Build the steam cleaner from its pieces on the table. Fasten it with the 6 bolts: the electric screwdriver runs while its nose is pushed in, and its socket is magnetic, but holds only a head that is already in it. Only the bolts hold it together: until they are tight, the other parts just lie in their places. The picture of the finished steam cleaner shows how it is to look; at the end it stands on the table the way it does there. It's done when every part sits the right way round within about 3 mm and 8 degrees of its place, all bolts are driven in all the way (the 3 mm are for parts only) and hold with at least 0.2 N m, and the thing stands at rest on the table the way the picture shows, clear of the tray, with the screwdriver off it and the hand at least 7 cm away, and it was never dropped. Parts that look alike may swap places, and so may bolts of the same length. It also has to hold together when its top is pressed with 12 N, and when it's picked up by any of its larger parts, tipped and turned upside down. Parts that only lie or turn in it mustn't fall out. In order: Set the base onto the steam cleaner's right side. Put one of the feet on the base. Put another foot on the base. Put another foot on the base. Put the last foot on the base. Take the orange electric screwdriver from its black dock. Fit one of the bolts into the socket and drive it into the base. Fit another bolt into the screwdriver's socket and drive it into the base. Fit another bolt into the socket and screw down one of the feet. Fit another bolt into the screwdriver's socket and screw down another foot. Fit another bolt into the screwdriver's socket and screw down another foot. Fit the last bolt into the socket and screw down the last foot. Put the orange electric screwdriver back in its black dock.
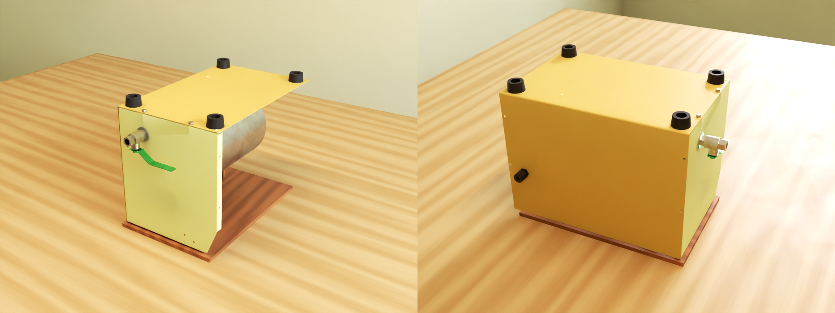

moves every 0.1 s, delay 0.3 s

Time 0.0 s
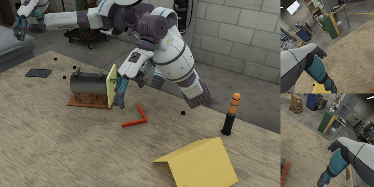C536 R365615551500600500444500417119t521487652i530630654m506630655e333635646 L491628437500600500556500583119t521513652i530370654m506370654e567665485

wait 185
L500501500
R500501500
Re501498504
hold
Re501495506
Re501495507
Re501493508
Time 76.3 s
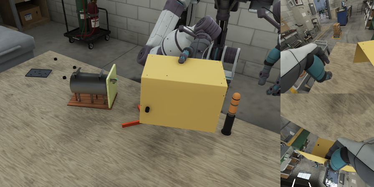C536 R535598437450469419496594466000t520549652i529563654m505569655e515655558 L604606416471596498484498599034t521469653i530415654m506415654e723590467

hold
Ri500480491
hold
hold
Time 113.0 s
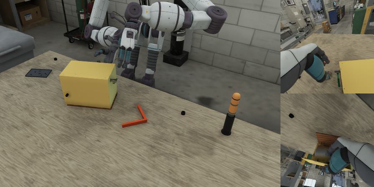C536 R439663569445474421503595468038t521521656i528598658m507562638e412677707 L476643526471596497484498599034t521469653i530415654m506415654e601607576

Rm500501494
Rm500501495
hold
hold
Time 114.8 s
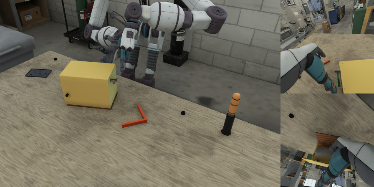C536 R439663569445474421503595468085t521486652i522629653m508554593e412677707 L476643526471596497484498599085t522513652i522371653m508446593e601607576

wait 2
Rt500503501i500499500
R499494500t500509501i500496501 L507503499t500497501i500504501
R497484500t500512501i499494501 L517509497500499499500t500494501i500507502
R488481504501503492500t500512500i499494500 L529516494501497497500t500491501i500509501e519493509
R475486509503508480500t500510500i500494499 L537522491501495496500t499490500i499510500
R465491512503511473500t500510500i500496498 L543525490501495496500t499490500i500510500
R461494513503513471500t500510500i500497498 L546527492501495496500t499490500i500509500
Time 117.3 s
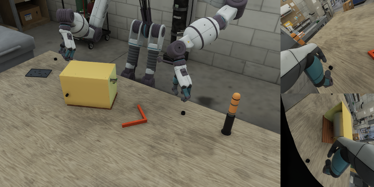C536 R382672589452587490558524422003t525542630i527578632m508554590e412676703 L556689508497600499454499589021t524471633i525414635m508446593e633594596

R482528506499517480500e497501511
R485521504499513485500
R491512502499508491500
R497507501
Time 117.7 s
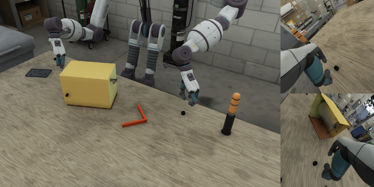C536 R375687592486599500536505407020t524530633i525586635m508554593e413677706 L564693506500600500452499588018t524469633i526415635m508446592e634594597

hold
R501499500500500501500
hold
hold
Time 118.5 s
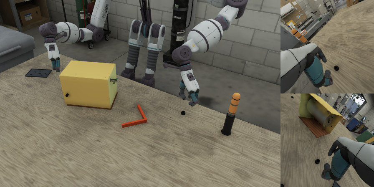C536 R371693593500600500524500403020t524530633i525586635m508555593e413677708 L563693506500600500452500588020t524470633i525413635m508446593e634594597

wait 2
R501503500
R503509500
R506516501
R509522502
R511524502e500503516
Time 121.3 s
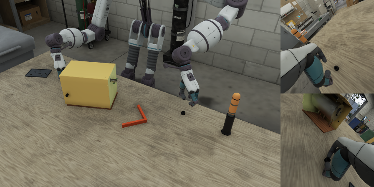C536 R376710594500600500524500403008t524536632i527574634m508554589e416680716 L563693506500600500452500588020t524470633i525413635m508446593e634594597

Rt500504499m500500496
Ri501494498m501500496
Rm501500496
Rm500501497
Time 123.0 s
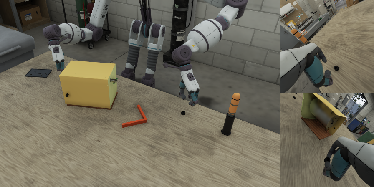C536 R378693589500600500526500403007t524537633i527573635m509556578e411677711 L563693506500600500452500588020t524470633i525413635m508446593e634594597

R506453483e489485468
R507455482500498500500
R508458480500497500500
R508464477e486481470
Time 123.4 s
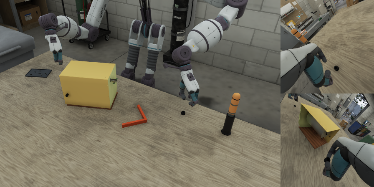C536 R380673581500600500529500404007t524537633i527573635m509556578e406672698 L563693506500600500452500588020t524470633i525413635m508446593e634594597

R509470473500498499500e480478475
R510479468500498500500
R512486463500498500500e493481471
R516494458500497499500t501504499e490479473
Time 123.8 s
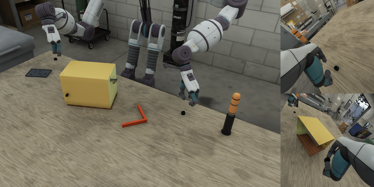C536 R384656572500600500532500405007t524537633i527573635m509556578e401665685 L563693506500600500452500588020t524470633i525413635m508446593e634594597

R517498455499497500500i501494497
R517500453499498500500e495478473
R518502453499498500500e492474474
R517501453499498500500e489471475
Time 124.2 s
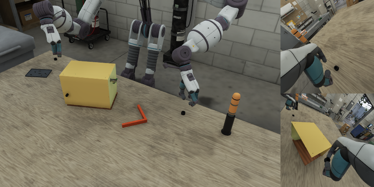C536 R389651555501600501536501407007t524537633i527573635m509556578e395655673 L563693506500600500452500588020t524470633i525413635m508446593e634594597

R517502455498498500500e491471475
R514501464e492475481
R509500476498499499500e493481488
R504500489
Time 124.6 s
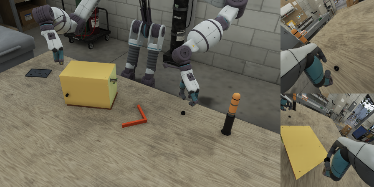C536 R397651535500600502539502408007t525537633i527573635m509556578e392644660 L563693506500600500452500588020t524470633i525413635m508446593e634594597

hold
hold
hold
hold
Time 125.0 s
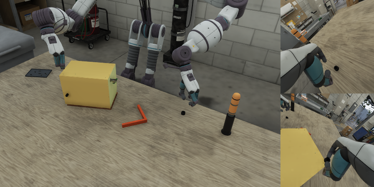C536 R400651526501600501540501409007t525537633i527573635m509556578e389635653 L563693506500600500452500588020t524470633i525413635m508446593e634594597

hold
hold
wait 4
R500505499
R500510498
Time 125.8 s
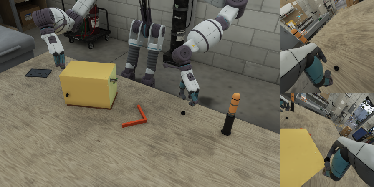C536 R400651526501600500540500408007t525537633i527573635m509556578e389635654 L563693506500600500452500588020t524470633i525413635m508446593e634594597

R499516497
R498519496500500501500
R498517497
R499512499
R500507499
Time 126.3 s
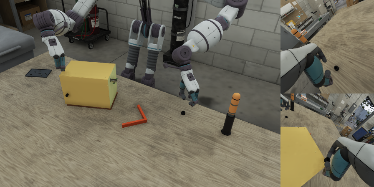C536 R400655525501600500540500408007t525537633i527573635m509556578e390636654 L563693506500600500452500588020t524470633i525413635m508446593e634594597

R500504500
R500501500
Ri501495498
Rt500502499i500498499
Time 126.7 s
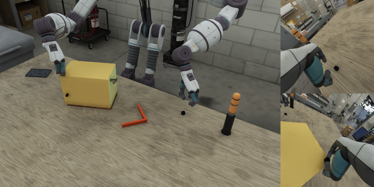C536 R399661524500600500540500408007t525537633i527573635m509556578e391638654 L563693506500600500452500588020t524470633i525413635m508446593e634594597

Rt500499500i500501500
hold
Rt500499500
Rt500499500i500501500
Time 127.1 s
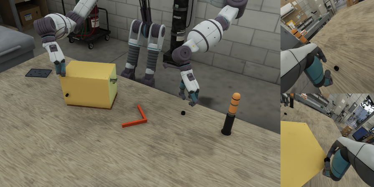C536 R399661524500600500540500408007t524537633i527574635m509556578e391638654 L563693506500600500452500588020t524470633i525413635m508446593e634594597

Rt500497500i500502500
Rt500493501i499508499m500499503
Rt500495500i499508500m500499507
Rt500499500m500500507
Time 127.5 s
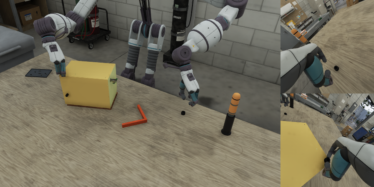C536 R399661525500600500540500408010t524535633i527575635m509556578e391638654 L563693506500600500452500588020t524470633i525413635m508446593e634594597

Rt500503499m499500508
Rt500503500m499500507
Rm500500506
hold
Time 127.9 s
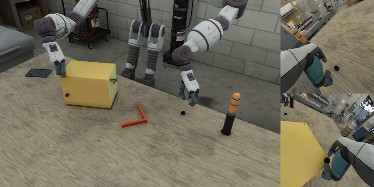C536 R399661525500600500540500408018t524530633i526583635m509555586e391638654 L563693506500600500452500588020t524470633i525413635m508446593e634594597

hold
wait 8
L499504499
L497510497500499500500
L495518496
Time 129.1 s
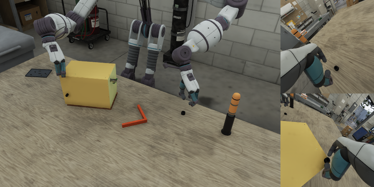C536 R399661525500600500540500408016t524532633i526583635m509555593e391638654 L563693506500600500452500588020t524470633i525413635m508446593e634594597

L494524494
L494525494
L495523496
R500500500 L497519498499500500500
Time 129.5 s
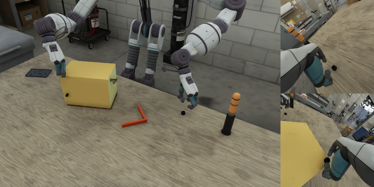C536 R399661525500600500540500408016t524532633i526583635m509555593e391638654 L562699505500600500451499587020t524470633i525413635m508446593e632597596

L500514500e495505498
L500509501
L500506500
hold
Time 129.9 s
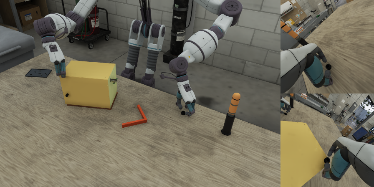C536 R399661524500600500540500408016t524532633i526583635m509555593e391638654 L560708503500600500451500587020t524470633i525413635m508446593e628604595

hold
hold
Lt500498500i500502500
Lt500494500i500505500
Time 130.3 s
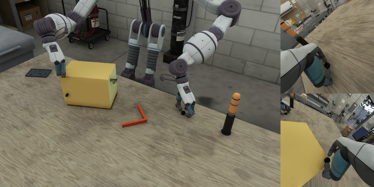C536 R399661524500600500540500408016t524532633i526583635m509555593e391638655 L560710503500600500451500587020t524470633i525413635m508446593e627605594

Lt500491500i501508501
Lt500490500i501510501
Lt500493500i501505500
Lt500495500
L500501500t500506499i500502499
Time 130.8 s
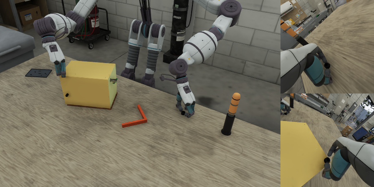C536 R399661524500600500540500408016t524532633i526583635m509555593e391638655 L560710503500600500451500587010t524463633i526420636m508446593e627605594

Lt500505498i500505498m500500497
Lt501502498i501506497m500501496
Lm500500496
Lt501496499i501504499m500500496
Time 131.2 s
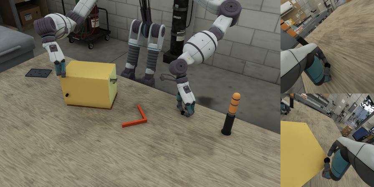C536 R399661525500600500540500408016t524532633i526583635m509555593e391638655 L560710503500600500451500587006t524461634i526422636m508446593e627605594

Lt500496499i501504499m500500496
Li501505499m500500496
Lt500495499i501506499m500500496
Lm500500496
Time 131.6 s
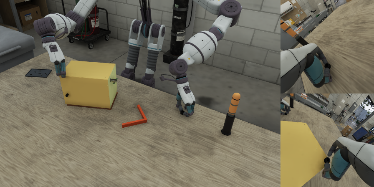C536 R399661524500600500540500408016t524532633i526583635m509555593e391638655 L560710503500600500451500587007t525463632i527426634m508446588e627605594

Lm500500496
Li500506497m500499497
hold
Lm500498499
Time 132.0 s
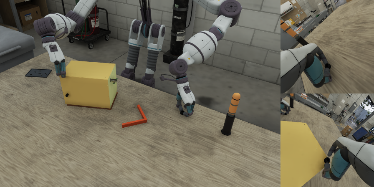C536 R399661524500600500540500408016t524532633i526583635m509555593e391638655 L560710503500600500451500587006t524463633i527427636m508446582e627605594

hold
hold
hold
hold
hold
